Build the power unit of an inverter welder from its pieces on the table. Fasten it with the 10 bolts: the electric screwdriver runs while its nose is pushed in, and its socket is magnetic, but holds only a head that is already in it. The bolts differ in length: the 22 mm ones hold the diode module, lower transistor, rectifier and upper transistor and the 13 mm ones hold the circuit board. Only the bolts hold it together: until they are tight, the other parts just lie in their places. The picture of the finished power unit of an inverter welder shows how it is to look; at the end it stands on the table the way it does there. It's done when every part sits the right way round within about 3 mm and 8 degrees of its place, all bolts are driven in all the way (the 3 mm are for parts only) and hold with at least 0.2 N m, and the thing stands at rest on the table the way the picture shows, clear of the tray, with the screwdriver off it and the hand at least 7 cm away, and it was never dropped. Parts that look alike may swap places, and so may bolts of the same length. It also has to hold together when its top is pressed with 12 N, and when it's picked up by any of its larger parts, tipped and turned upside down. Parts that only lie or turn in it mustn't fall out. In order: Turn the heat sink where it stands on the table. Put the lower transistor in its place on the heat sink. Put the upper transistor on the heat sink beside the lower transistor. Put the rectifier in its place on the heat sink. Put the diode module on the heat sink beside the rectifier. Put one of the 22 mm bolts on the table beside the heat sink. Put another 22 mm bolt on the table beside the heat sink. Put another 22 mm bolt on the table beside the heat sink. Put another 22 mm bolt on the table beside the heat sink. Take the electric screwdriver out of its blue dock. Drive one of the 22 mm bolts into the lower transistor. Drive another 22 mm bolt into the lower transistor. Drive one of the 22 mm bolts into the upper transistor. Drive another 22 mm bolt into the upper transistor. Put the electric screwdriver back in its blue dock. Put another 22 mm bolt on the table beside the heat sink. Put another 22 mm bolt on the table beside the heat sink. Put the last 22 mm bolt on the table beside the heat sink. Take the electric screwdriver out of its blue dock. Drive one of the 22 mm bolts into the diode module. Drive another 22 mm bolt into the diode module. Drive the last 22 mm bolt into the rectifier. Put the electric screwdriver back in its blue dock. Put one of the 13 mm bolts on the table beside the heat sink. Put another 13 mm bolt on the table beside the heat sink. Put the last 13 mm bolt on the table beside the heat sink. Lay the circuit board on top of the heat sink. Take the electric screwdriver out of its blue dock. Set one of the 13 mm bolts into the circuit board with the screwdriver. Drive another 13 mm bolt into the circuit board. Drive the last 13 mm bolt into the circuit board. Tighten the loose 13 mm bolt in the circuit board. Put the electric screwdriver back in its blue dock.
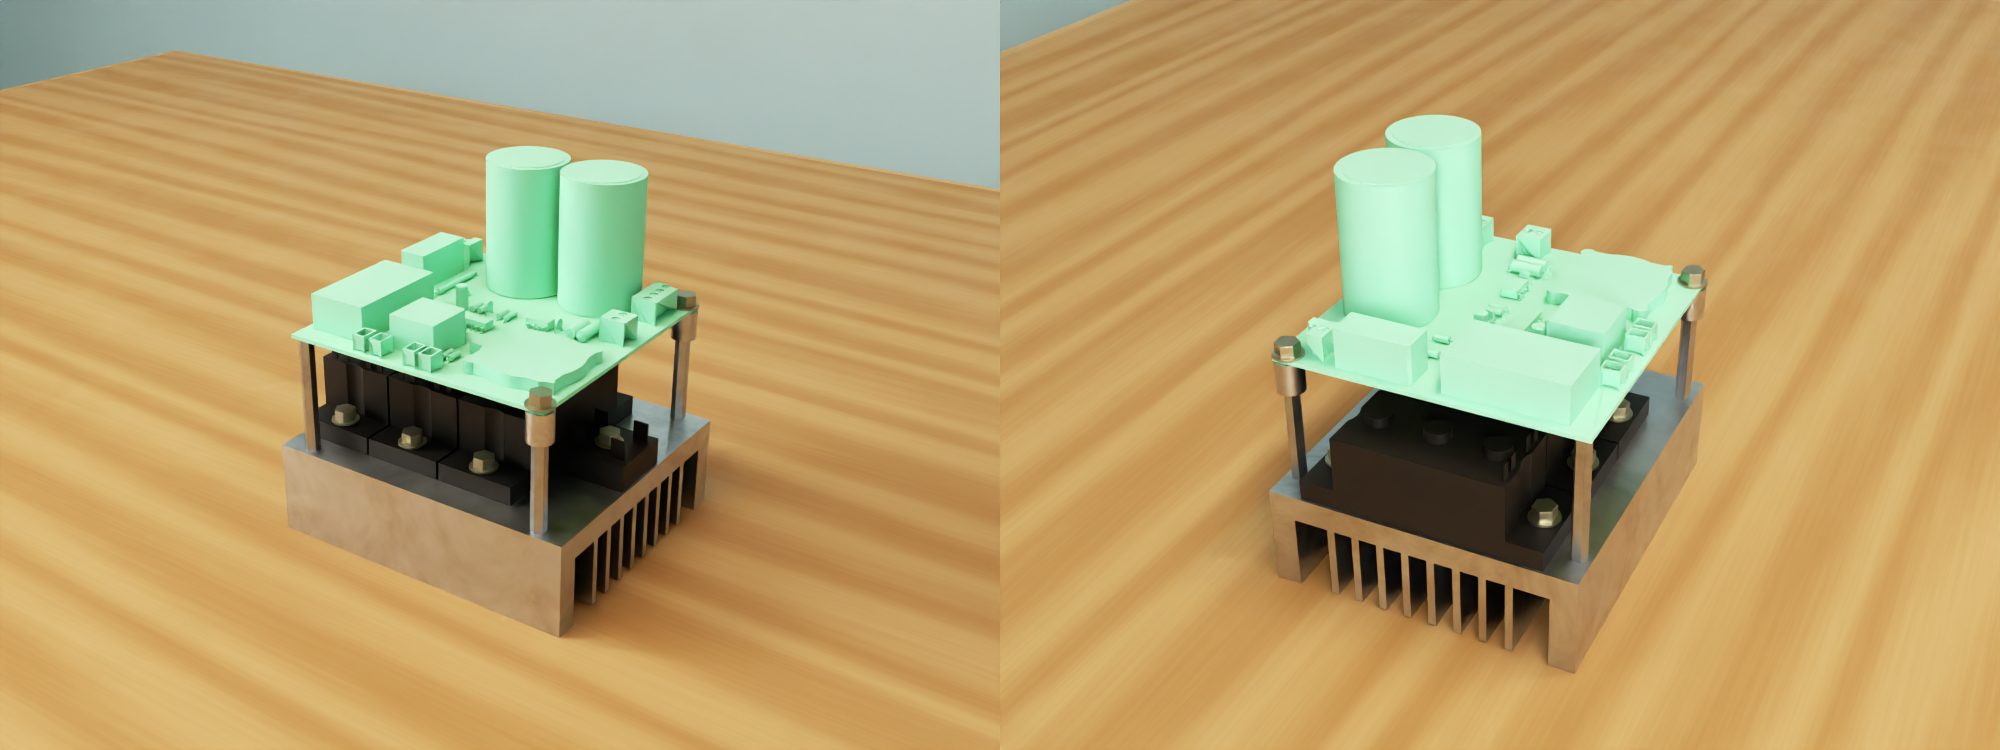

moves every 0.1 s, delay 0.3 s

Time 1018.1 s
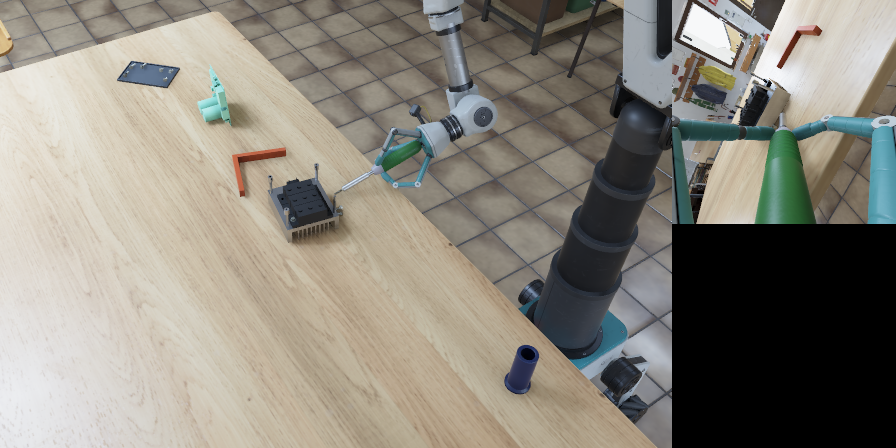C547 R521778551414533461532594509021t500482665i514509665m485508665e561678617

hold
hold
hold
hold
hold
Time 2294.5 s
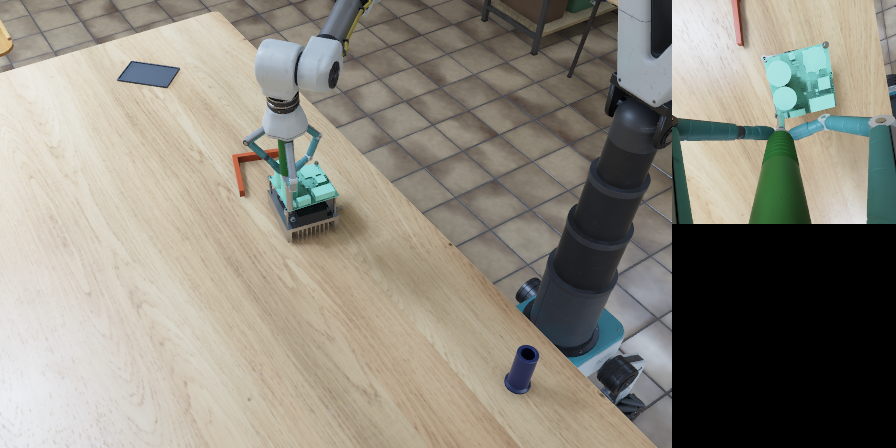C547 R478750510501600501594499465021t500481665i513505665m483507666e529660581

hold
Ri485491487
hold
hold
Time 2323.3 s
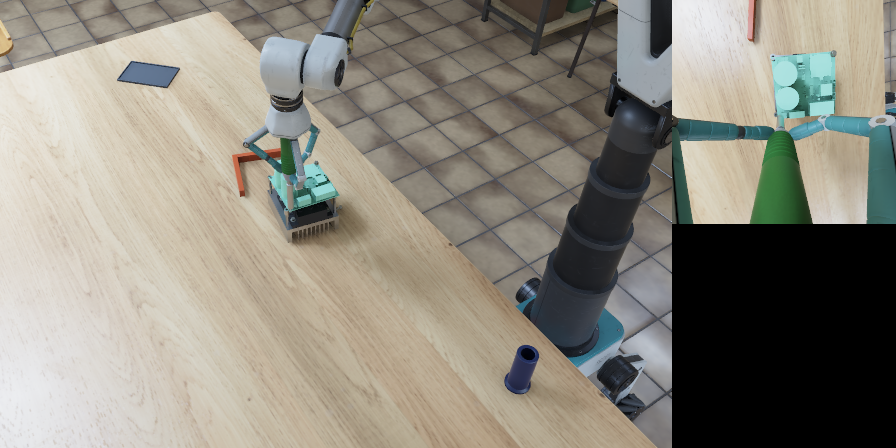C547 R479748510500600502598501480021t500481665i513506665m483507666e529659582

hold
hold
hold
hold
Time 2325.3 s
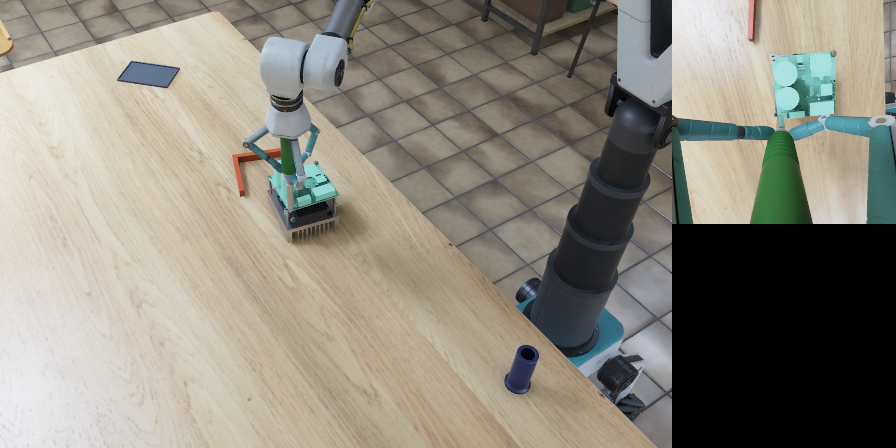C547 R479748510500600502598501480021t500481665i513506665m483507666e529659582

hold
hold
hold
hold
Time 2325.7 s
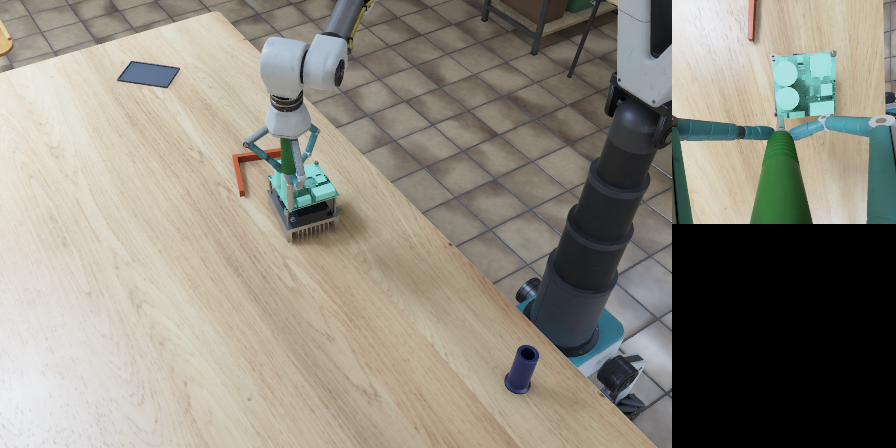C547 R479748510500600502598501480021t500481665i513506665m483507666e529659582

hold
hold
hold
hold
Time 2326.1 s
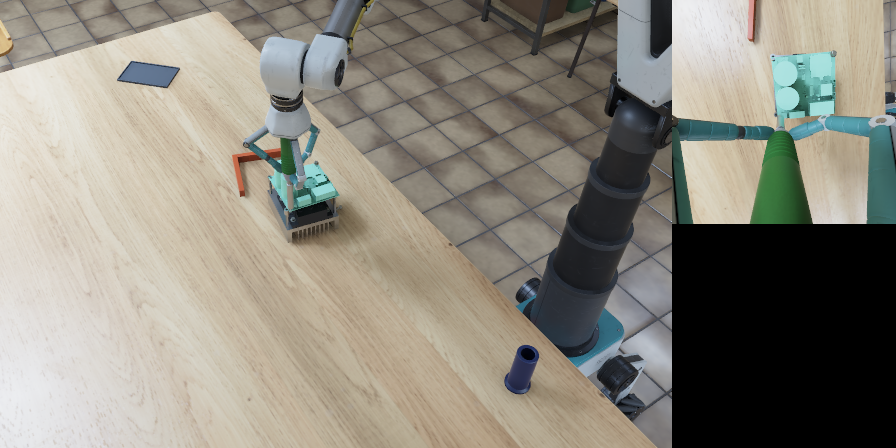C547 R479748510500600502598501480021t500481665i513506665m483507666e529659582

hold
hold
hold
hold
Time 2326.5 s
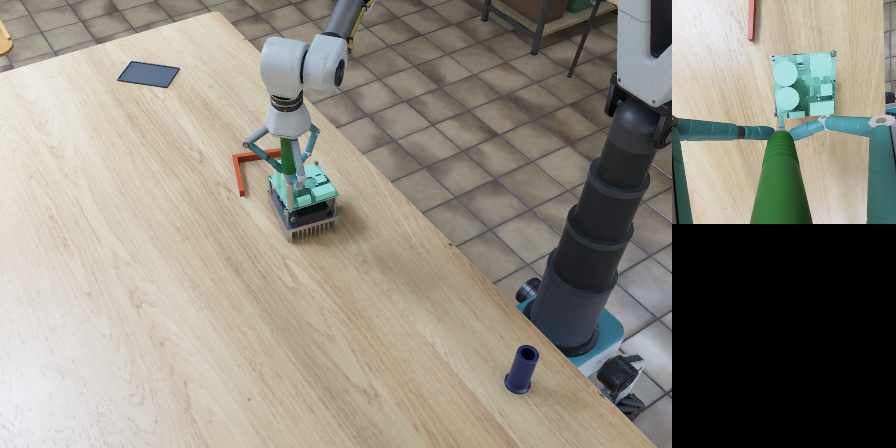C547 R479748510500600502598501480021t500481665i513506665m483507666e529659582

hold
hold
hold
hold
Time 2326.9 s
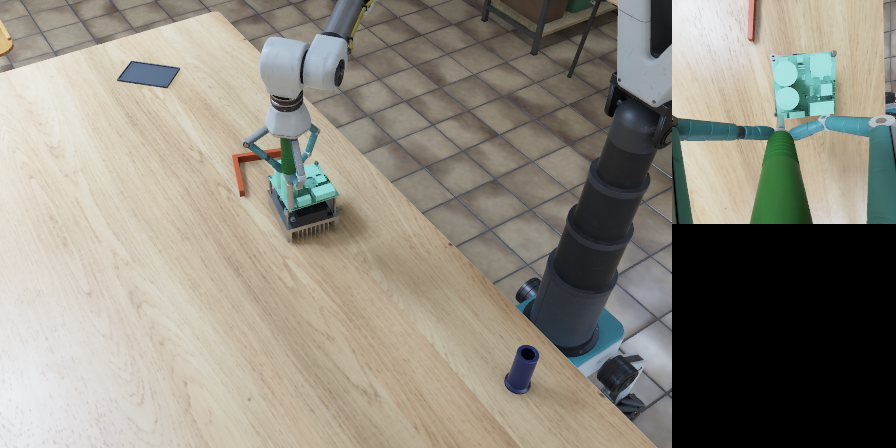C547 R479748510500600502598501480021t500481665i513506665m483507666e529659582

hold
hold
hold
hold
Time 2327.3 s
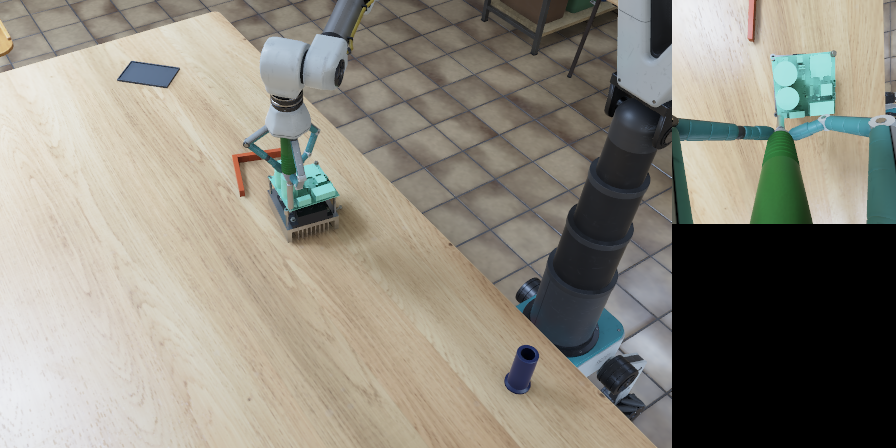C547 R479748510500600502598501480021t500481665i513506665m483507666e529659582

hold
hold
hold
hold
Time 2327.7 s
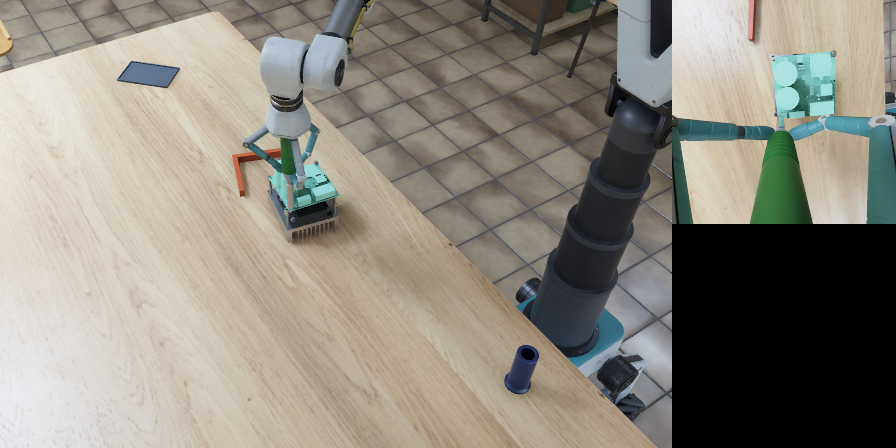C547 R479748510500600502598501480021t500481665i513506665m483507666e529659582

hold
hold
hold
hold
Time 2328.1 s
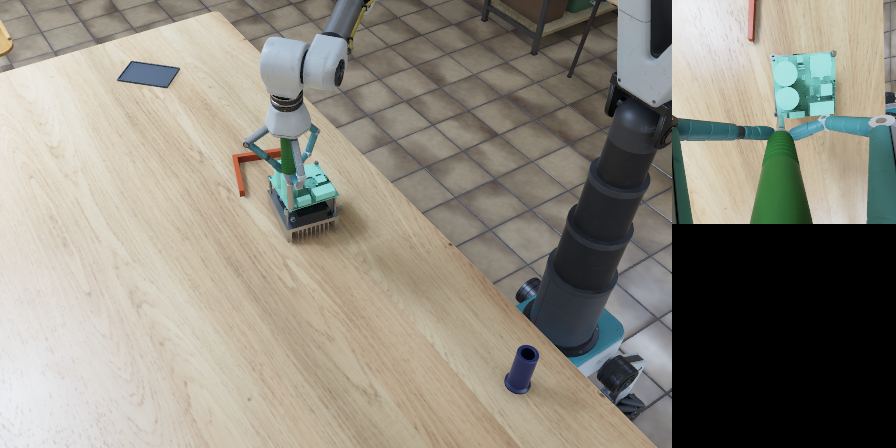C547 R479748510500600502598501480021t500481665i513506665m483507666e529659582

hold
hold
hold
hold
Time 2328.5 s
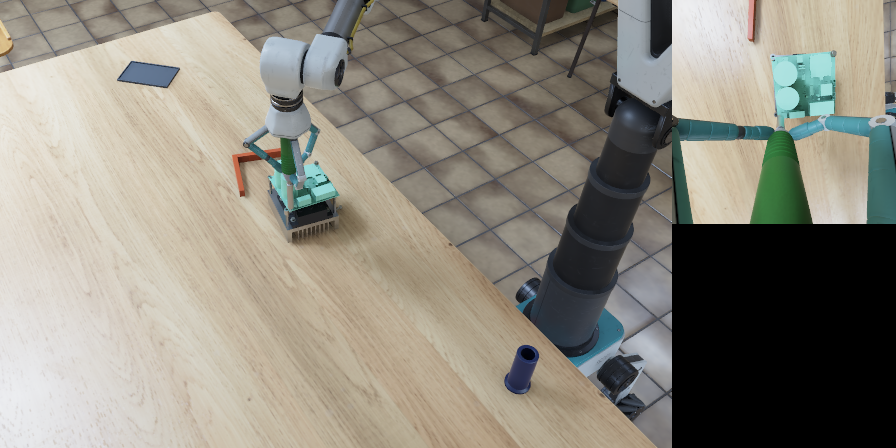C547 R479748510500600502598501480021t500481665i513506665m483507666e529659582

hold
hold
hold
hold
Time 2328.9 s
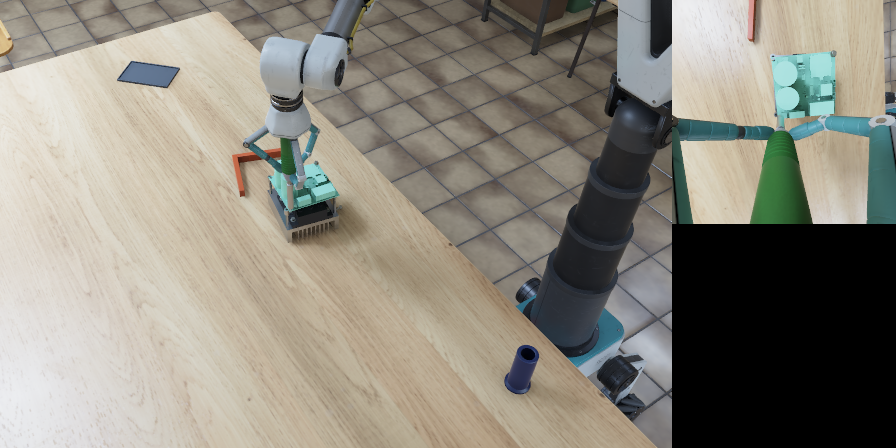C547 R479748510500600502598501480021t500481665i513506665m483507666e529659582

hold
hold
hold
hold
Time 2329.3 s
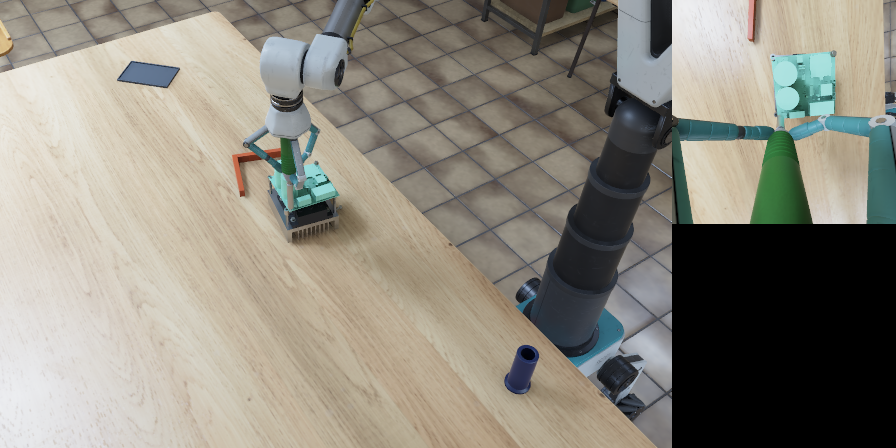C547 R479748510500600502598501480021t500481665i513506665m483507666e529659582

hold
hold
hold
hold
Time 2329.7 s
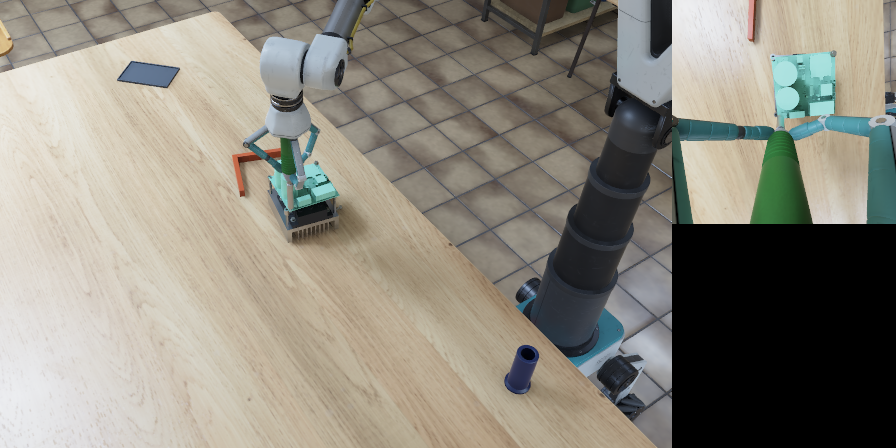C547 R479748510500600502598501480021t500481665i513506665m483507666e529659582

hold
hold
hold
hold
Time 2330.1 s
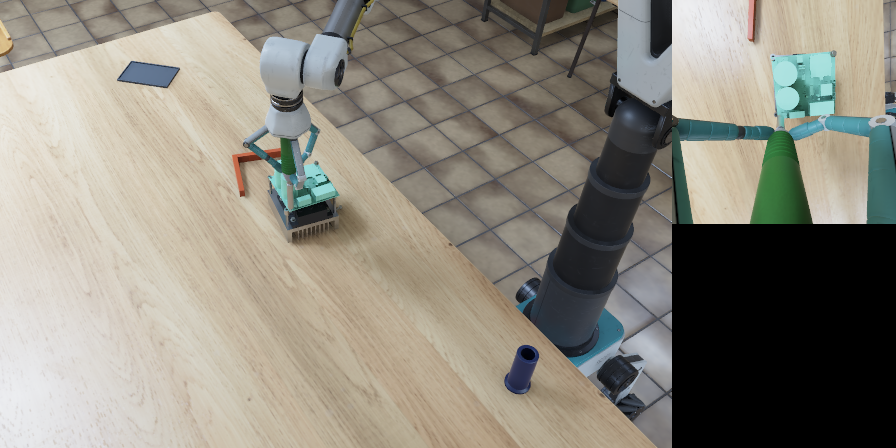C547 R479748510500600502598501480021t500481665i513506665m483507666e529659582

hold
hold
hold
hold
